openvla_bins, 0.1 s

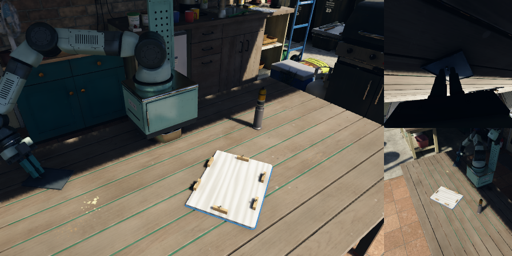R -556 160 973, 52 82 23, 43 -49 76, 13. Camera 697, 1 -84 -55

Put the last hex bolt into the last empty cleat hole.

128 129 128 128 128 128 35
